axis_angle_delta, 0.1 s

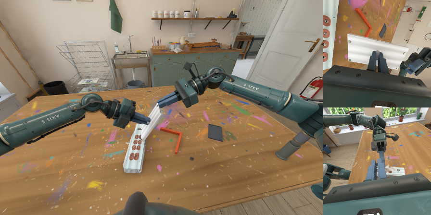R 457 -77 1044, -2 92 -40, 100 5 7, 6. L 473 -17 950, 0 -85 -53, 0 -53 85, 6. Base. Camera 115 -16 1283, 79 -15 -60, -18 -98 0

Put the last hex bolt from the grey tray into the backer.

right position: -0.3 2.0 0.0; rotation: 0.66 0.61 -0.45 5.6; gripper: 0.0
left position: 0.0 0.0 0.0; rotation: -0.97 -0.23 -0.06 0.1; gripper: 0.0
base: 0.0 0.0 0.0
